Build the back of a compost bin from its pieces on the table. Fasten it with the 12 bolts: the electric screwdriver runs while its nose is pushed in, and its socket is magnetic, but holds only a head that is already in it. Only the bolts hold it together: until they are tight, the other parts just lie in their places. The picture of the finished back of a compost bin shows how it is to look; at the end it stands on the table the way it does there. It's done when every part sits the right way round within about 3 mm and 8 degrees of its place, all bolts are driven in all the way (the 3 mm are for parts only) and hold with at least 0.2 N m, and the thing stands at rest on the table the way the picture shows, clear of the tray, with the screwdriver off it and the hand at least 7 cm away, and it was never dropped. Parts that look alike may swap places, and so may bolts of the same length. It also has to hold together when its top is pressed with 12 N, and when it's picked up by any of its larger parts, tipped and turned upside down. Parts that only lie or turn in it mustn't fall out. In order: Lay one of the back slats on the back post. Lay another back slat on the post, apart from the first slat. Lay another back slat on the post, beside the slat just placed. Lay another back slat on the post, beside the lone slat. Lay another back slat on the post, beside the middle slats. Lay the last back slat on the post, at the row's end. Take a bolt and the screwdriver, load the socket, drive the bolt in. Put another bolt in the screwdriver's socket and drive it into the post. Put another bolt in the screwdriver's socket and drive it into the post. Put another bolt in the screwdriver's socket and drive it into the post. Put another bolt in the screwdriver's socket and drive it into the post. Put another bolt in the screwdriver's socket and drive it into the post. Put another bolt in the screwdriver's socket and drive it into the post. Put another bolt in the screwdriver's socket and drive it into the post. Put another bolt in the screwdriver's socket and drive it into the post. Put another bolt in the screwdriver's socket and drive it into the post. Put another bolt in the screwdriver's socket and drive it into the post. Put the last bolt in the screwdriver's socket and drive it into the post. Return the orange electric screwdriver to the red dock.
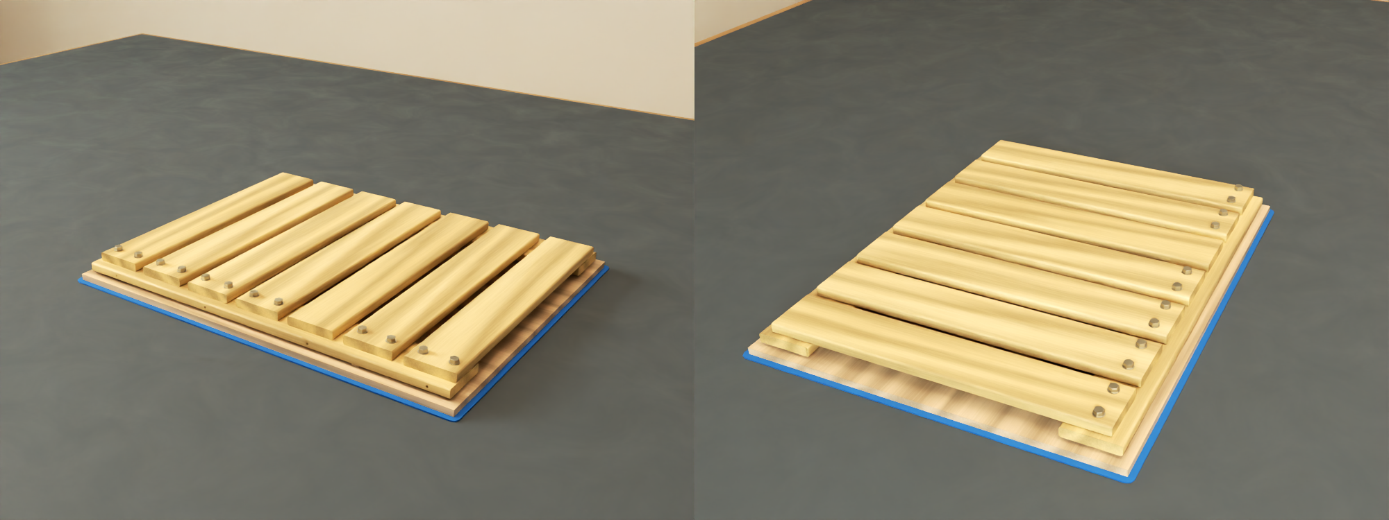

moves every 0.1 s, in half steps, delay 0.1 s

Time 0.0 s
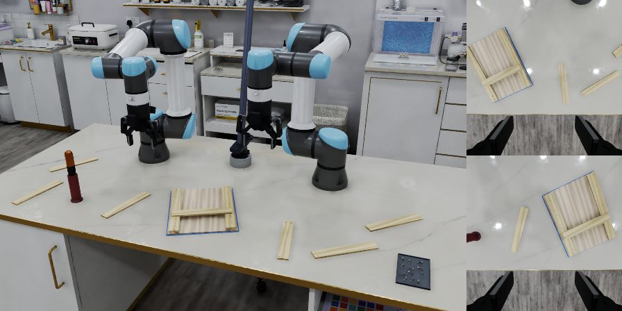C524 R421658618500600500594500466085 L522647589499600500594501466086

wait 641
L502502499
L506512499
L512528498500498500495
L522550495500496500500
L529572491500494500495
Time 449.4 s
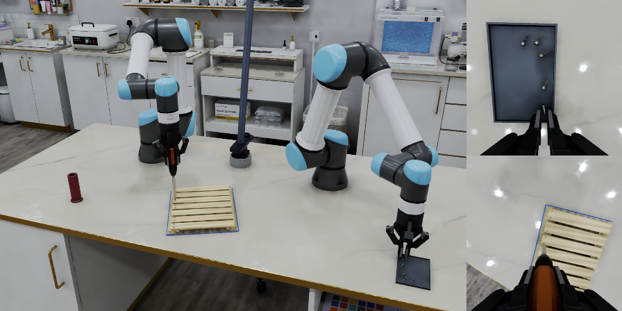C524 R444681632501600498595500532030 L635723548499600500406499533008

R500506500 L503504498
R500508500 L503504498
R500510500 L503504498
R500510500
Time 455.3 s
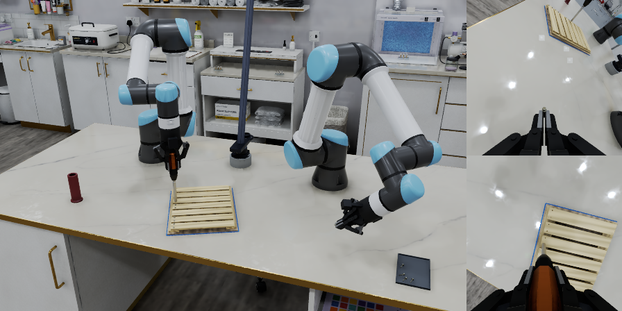C524 R444685632501600498595499532030 L583708570440565547512450586002

L413490537497524557500
L411490538494518556500
L409490539493514554500
L411492538494510551500
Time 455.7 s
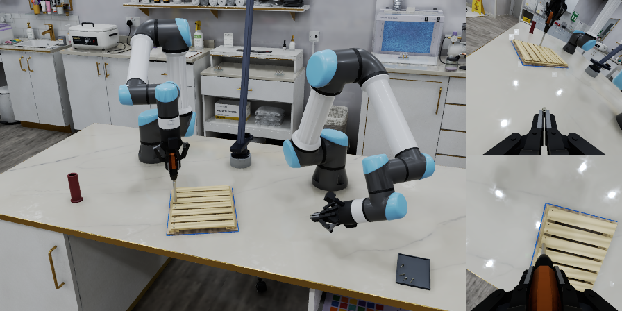C524 R444685632501600498595499532030 L564706578427540556545466583003

R498510501 L411492538494506551500
L413494537492502548500
L413496537492500543500
L427498534496498534500
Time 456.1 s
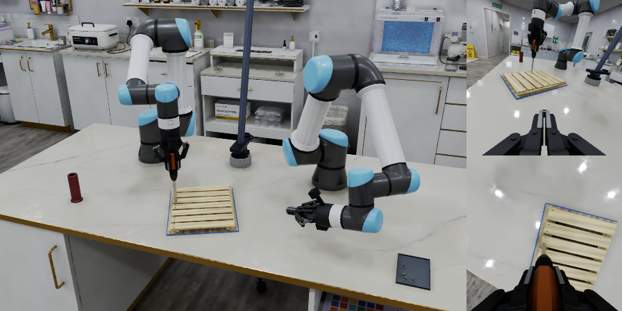C524 R444685632502600498595499532030 L544704586420516558557489582003

R501510502 L440498531497496524500
L458500523498496513500
L475500516498498505500
L489500509
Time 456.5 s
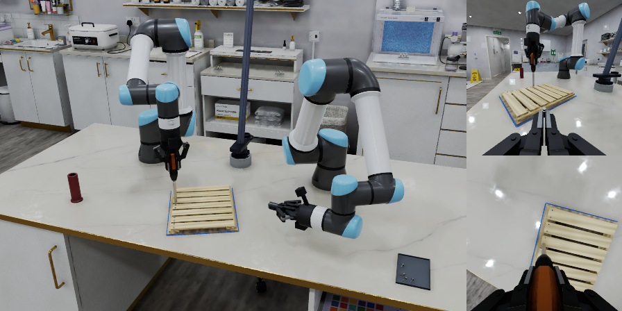C524 R444685632501600498595499532030 L533703592418506556556500583003

hold
R500510500 L498502501
hold
hold
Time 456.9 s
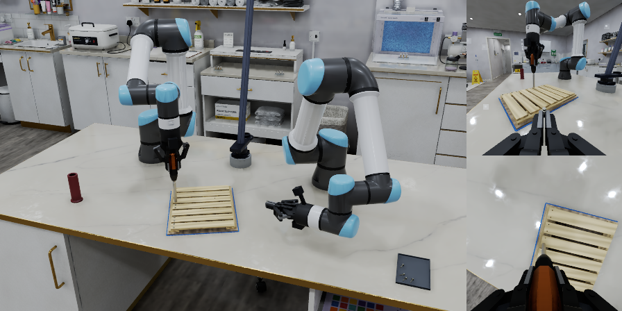C524 R444685632501600498595499532030 L532704592417505556556500583003

hold
R499510503
R499512503
hold
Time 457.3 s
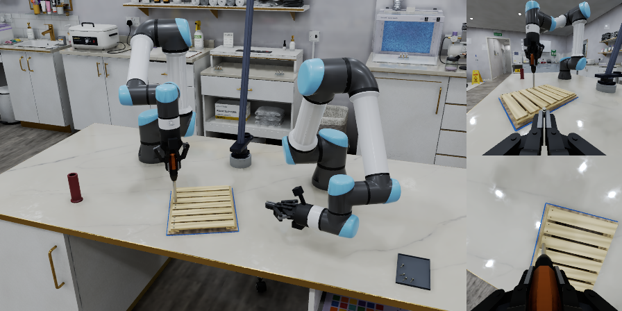C524 R444685632501600498595499532030 L532704592417505556556500583003

hold
hold
hold
hold
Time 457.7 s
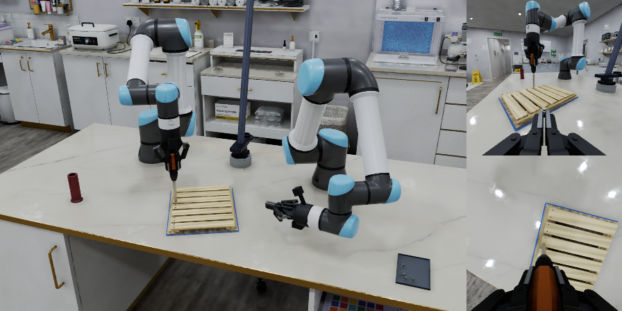C524 R444685632501600498595499532030 L532704592417505556556500583003

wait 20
R500508500
R500500500
R501486502
R506476499
R522464490
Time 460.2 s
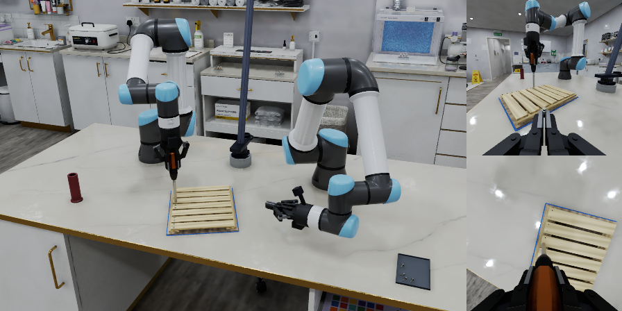C524 R444684632501600498595500532030 L532704592417505556556500583003

R539458480
R560462471
R575466465
R583472461
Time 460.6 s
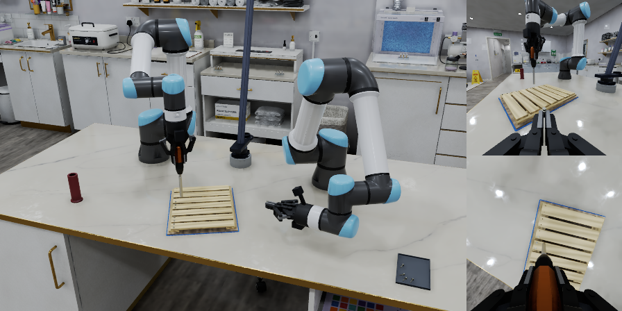C524 R455676628501600498595500532030 L532704592417505556556500583003

R589472458
R589474458
R591472458
R590476459
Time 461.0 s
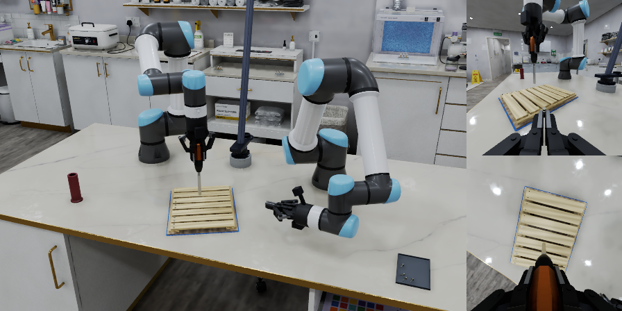C524 R474670618500600498595500532030 L532704592417505556556500583003

R588474460
R590472459
R587470459
R587472459
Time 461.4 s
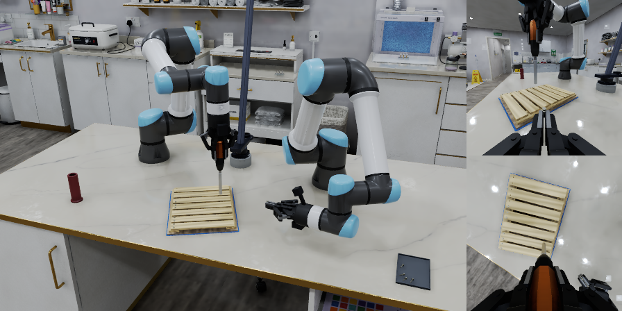C524 R494664610501600498595500532030 L532704592417505556556500583003

R590470459
R590472459
R588476460
R583486463
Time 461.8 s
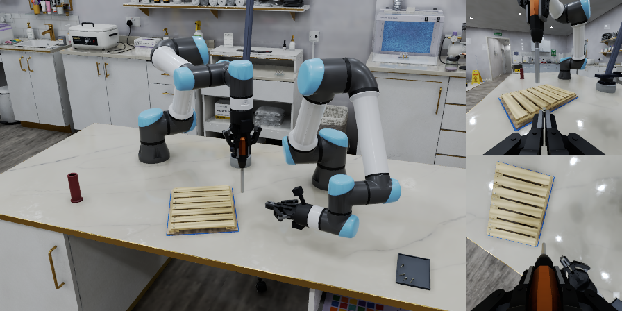C524 R513657601501600498595500532030 L532704592417505556556500583003

R573494466
R554504474
R538508481
R521508488
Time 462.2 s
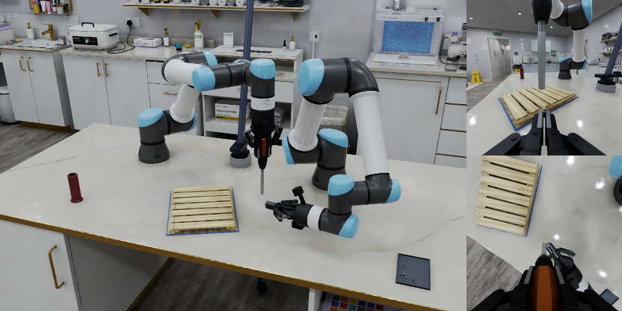C524 R528657595501600498595500532030 L532704592417505556556500583003

R508504493
R503500498
hold
hold
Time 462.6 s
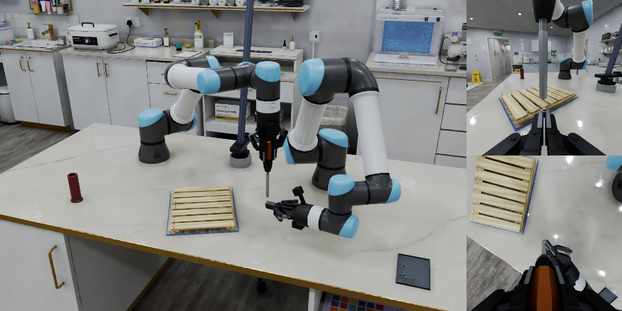C524 R530658594501600498595499532030 L532704592417505556556500583003

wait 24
R500500500
R500506500
R501510502
R501514502
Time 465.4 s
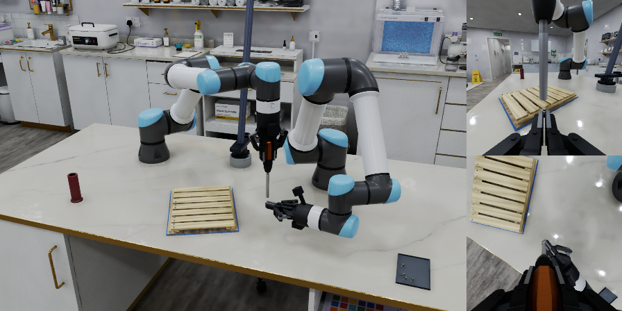C524 R530659593501600498595499532030 L532704592417505556556500583003

R501514502 L500498500
R500512500
R500508500
R500510500
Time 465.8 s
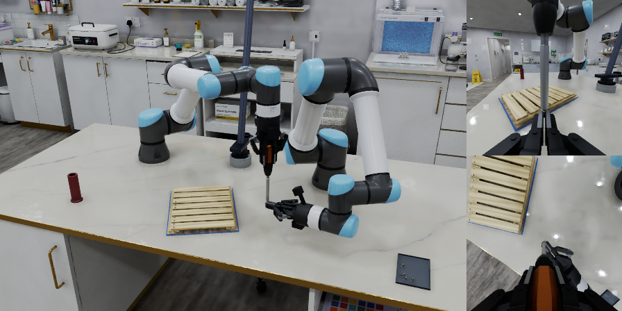C524 R530662594501600498595499532030 L532703592417505556556500583003

R500512500
R500514500
R500512500
hold
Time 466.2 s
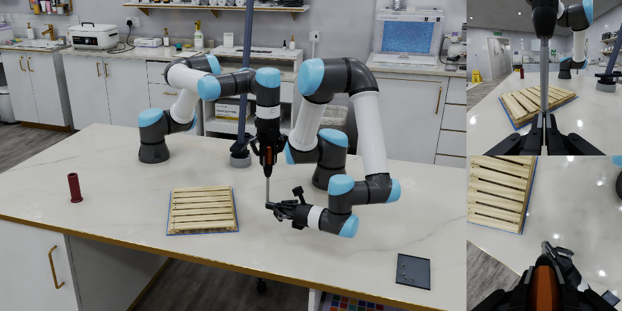C524 R530663594501600498595499532030 L532704592417506556556500583002

R500508500
R500504500
R500500500
R500498500
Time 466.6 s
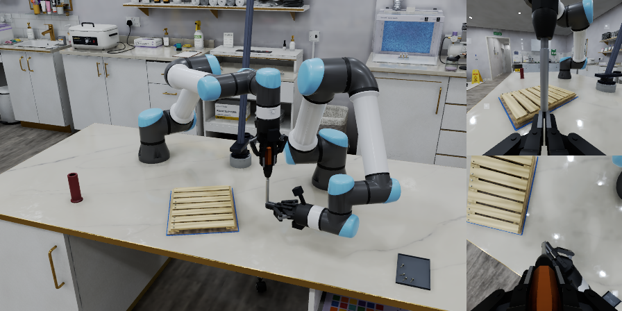C524 R530663594501600498595500532030 L532704592417506556556500583003

R500498500
hold
hold
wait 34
L500500500500500500514
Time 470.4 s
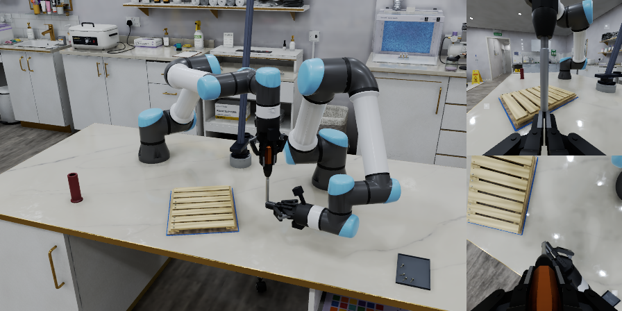C524 R530663594501600498595500532030 L532704592417505556556500583003

L500500500500500500503
R500496500 L503500498
R500490500 L510500492
R498486501 L522500486498502501500
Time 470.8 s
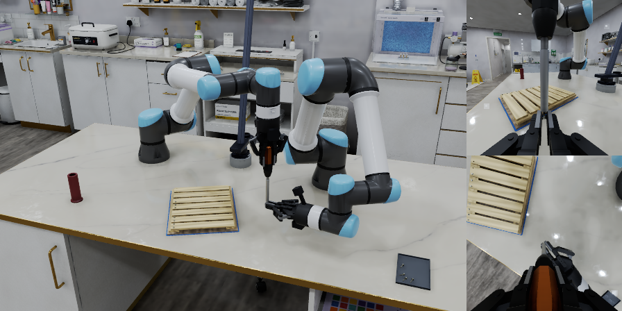C524 R530662594501600498595499532030 L532703592417505556556500583008

R494480501 L537500475491504500500
R482480508 L550502463482506501500
R462484519 L563504453469510501500
R445494528 L572506444459514500500
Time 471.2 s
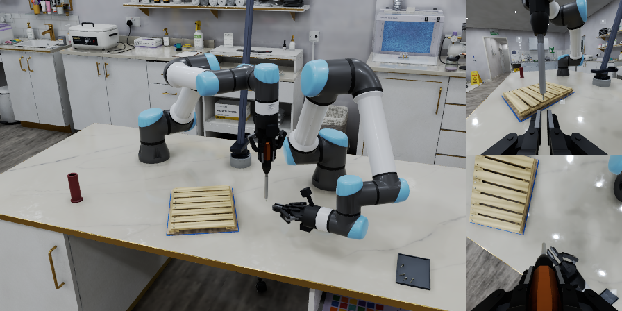C524 R527659595501600498595499532030 L541704586419511558559509580008

R430504539 L578506438452518499500
R420512545 L584506437449520499500
R412512544 L584506437448520497500
R412512544 L582508438449522494500
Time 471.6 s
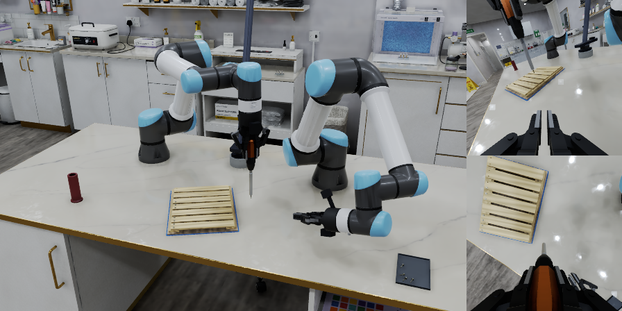C524 R511661603502600498595499532030 L559705572427533560568535564008

R411512545 L583510440449524494500
R412512547 L586510441449524491500
R412514547 L586508441452522488500
R413514546 L583506440453522485500
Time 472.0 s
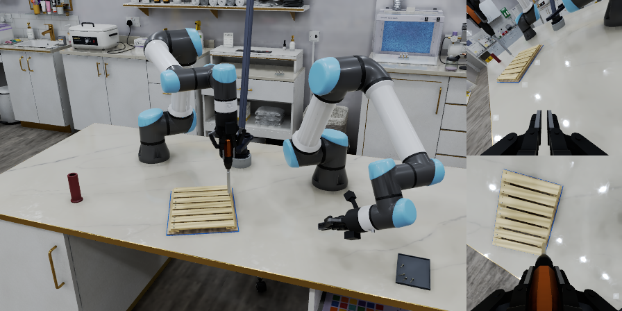C524 R491664613502600498595499532030 L578707559439558554579550535008

R412512544 L581508439455524484500
R411510545 L583508436455524481500
R411510545 L585508435457524480500
R409512546 L586506432458524478500
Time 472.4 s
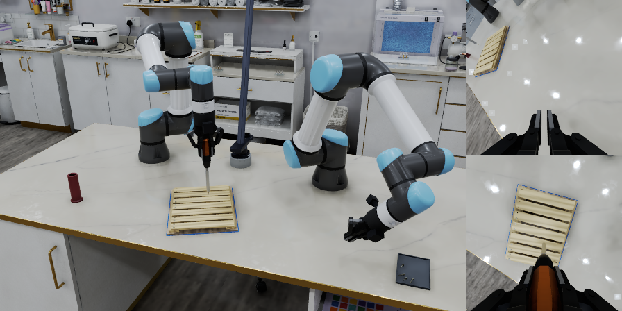C524 R472667623502600498595499532030 L596709546455580540588547505008

R412514547 L583506431460524474500
R419516543 L582506434462522473500
R425516537 L585506435463520470500
R437518530 L584506437465520469500
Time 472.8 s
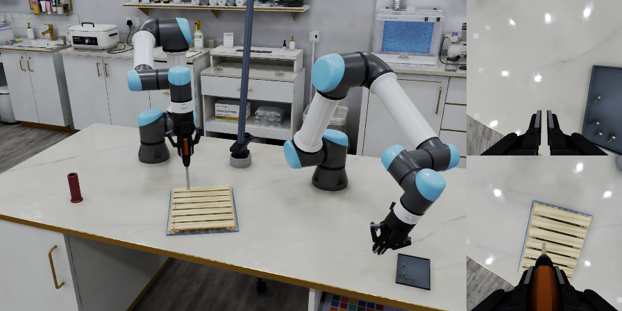C524 R453671633502600498595499532030 L615710531476595521593528478008

R457520522 L575510442468518472500
R475522512 L561518453475514475500
R489518504 L542524468483510482500
R498510501 L523526480489506488500
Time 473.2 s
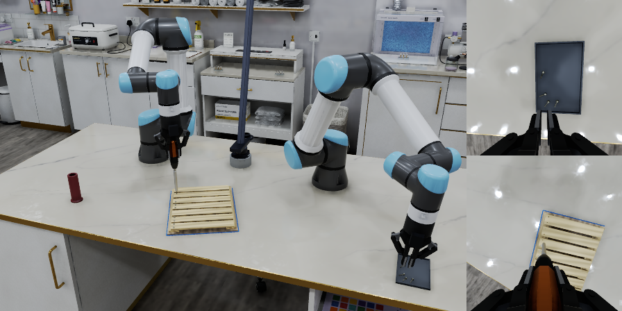C524 R444676637501600498595499532030 L630713520496600503593505463008

R500504500 L509524491
L502514499
hold
hold
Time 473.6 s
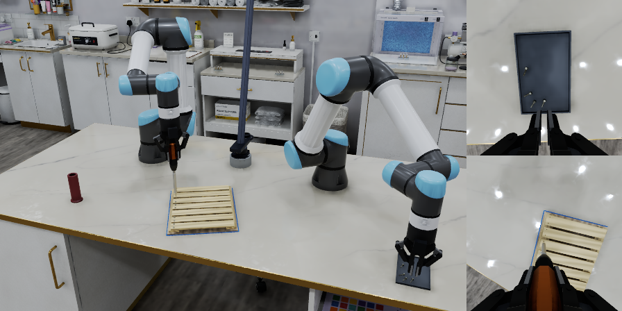C524 R444677637501600498595500532030 L632717518499600500592501461008

hold
hold
hold
hold
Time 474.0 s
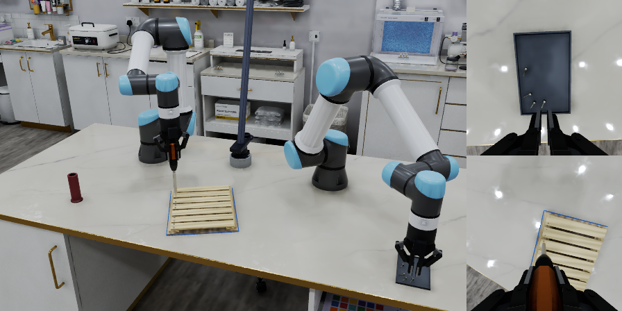C524 R444677637501600498595500532030 L632717518499600500592500461008

hold
hold
hold
hold
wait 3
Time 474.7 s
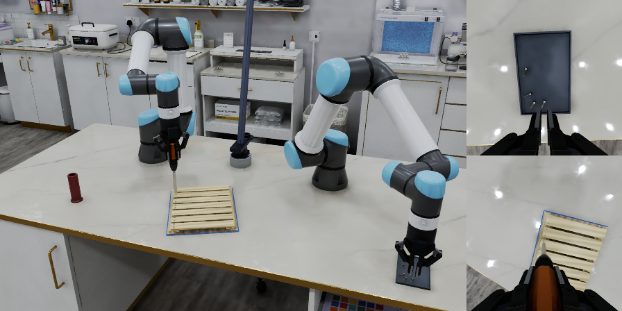C524 R444677637501600498595500532030 L632717518499600500592500461008

hold
hold
hold
hold
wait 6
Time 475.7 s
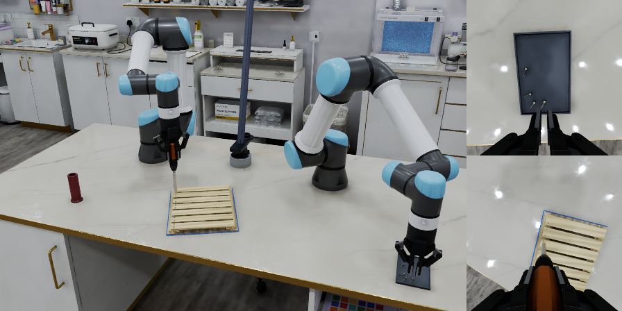C524 R444677637501600498595500532030 L632717518499600500592500461008

hold
hold
hold
hold
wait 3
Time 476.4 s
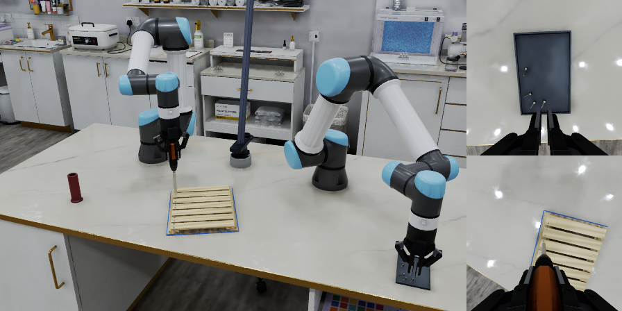C524 R444677637501600498595500532030 L632717518499600500592500461008

hold
hold
hold
hold
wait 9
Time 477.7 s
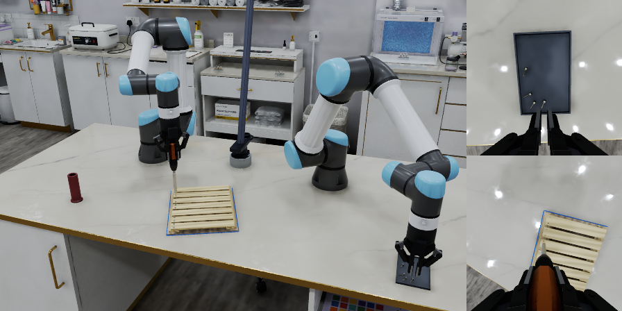C524 R444677637501600498595500532030 L632717518499600500592500461008

hold
hold
hold
hold
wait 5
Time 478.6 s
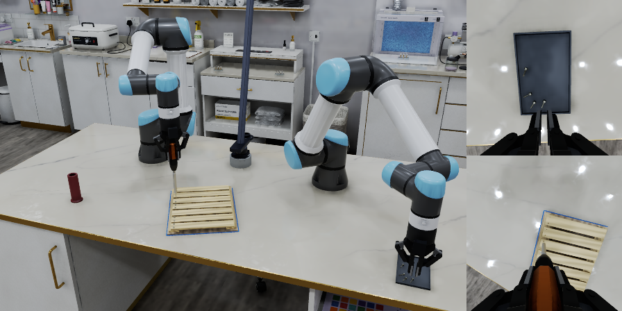C524 R444677637501600498595500532030 L632717518499600500592500461008

hold
hold
hold
hold
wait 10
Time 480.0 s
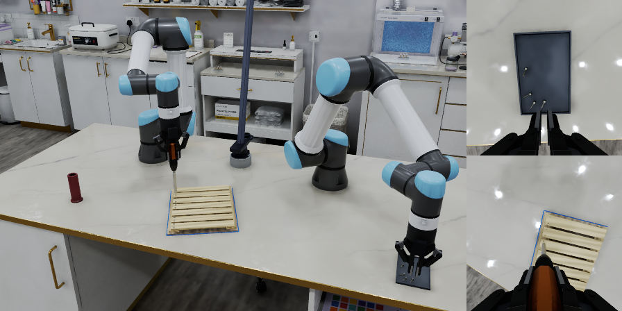C524 R444677637501600498595500532030 L632717518499600500592500461008

hold
hold
hold
hold
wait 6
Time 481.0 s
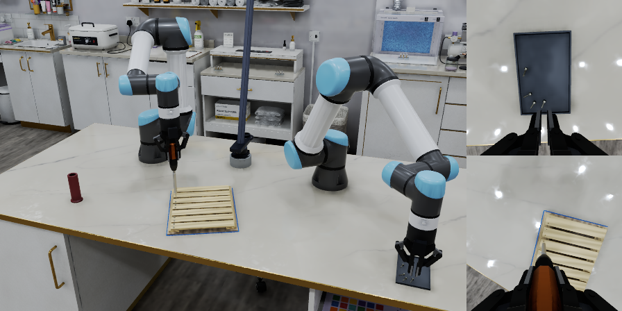C524 R444677637501600498595500532030 L632717518499600500592500461008

hold
hold
hold
hold
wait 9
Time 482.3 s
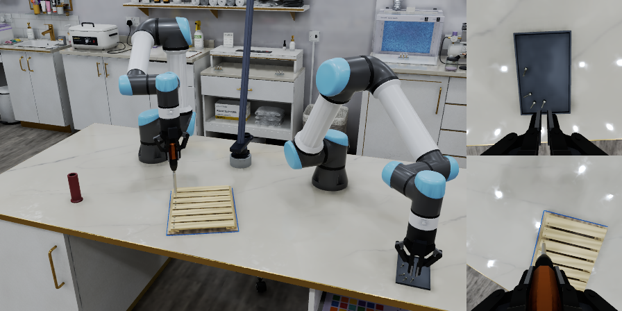C524 R444677637501600498595500532030 L632717518499600500592500461008

hold
R498502501
R499504503
R499508503
R499510503
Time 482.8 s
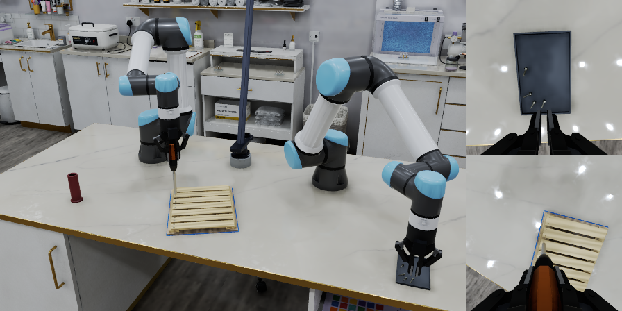C524 R444678637501600498595499532030 L632717518499600500592500461008

R498510501
R498508501
R498506501
R500506500
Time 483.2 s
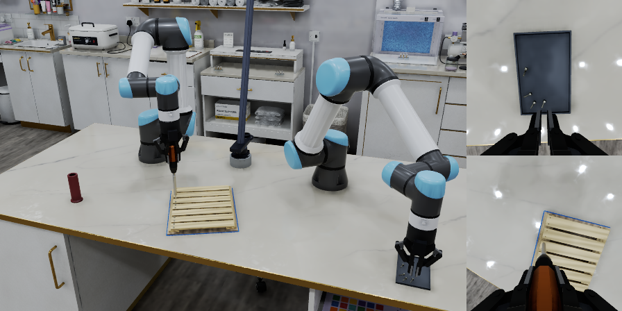C524 R443681638501600498595500532030 L632717518499600500592500461008

R500506500
R500508500
R500510500
hold
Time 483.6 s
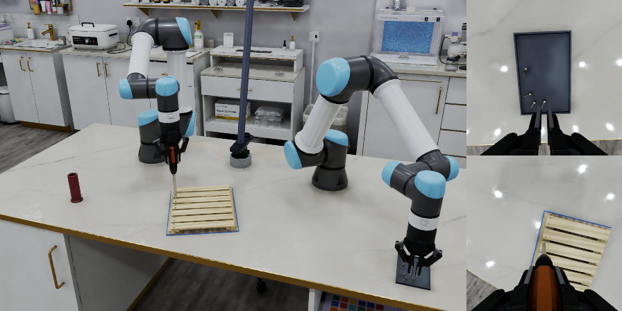C524 R443682638501600498595500532030 L632717518499600500592500461008

R500508500
hold
hold
hold
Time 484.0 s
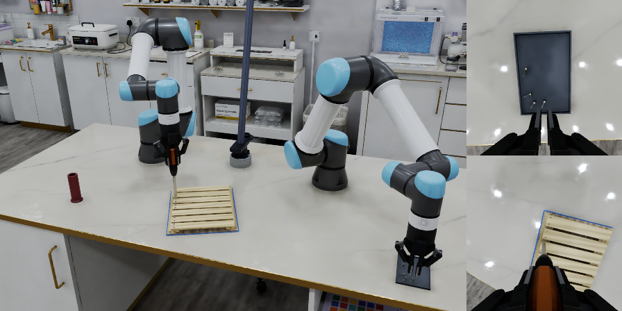C524 R443683638501600498595499532030 L632717518499600500592500461008

hold
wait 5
R500500500
R500504500
R500508500
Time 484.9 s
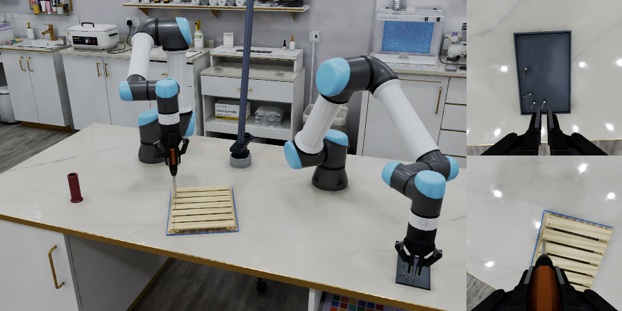C524 R443683638501600498595499532030 L632717518499600500592500461008

R500510500
R500512500
R501512502
hold
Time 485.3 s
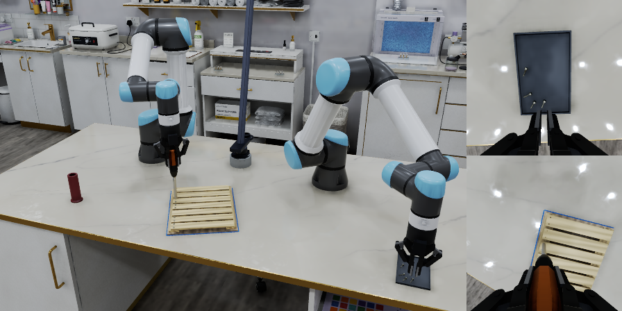C524 R444684638501600498595499532030 L632717518499600500592500461008

hold
hold
hold
hold
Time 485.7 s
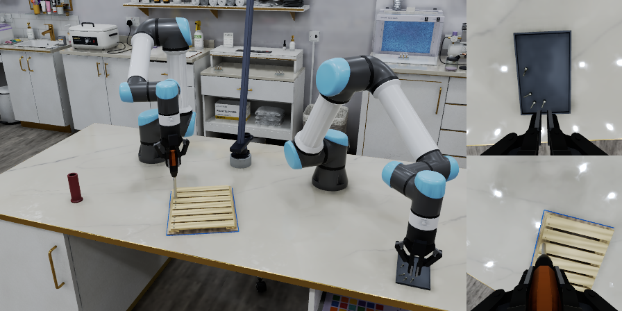C524 R444684638501600498595500532030 L632717518499600500592500461008

R500510500
hold
hold
R499510503
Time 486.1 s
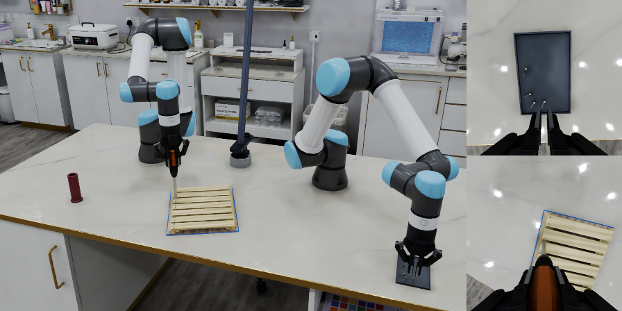C524 R444684637501600498595499532030 L632717518499600500592500461008

hold
hold
hold
hold
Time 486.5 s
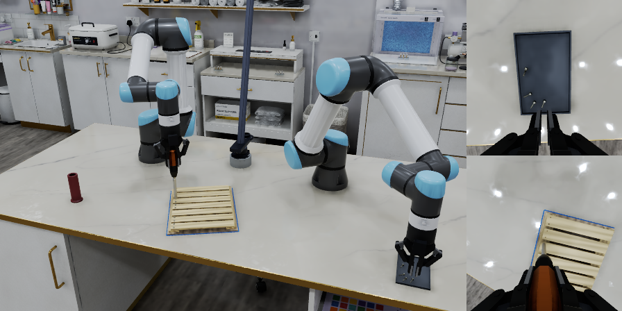C524 R444684638501600498595499532030 L632717518499600500592500461008

hold
hold
hold
R499510503
